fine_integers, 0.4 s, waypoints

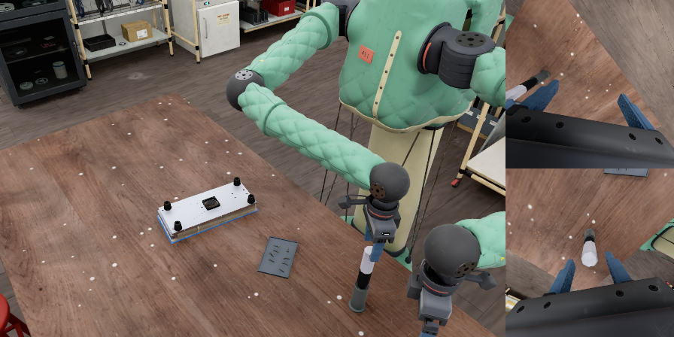R 591 404 249, 0 0 -100, -60 -80 0, 56. L 699 611 291, 0 0 -100, 81 58 0, 110. Base. Camera 1261 790 1061, -48 -62 -62, -79 61 0
59060,40362,24865,29738,-10002,20,5620,69860,61084,29125,14381,27904,37,10965,0,0,0

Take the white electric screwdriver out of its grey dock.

59047,40492,18085,29842,-9895,53,5620,69877,61061,29123,14385,27901,24,11000,1,6,0
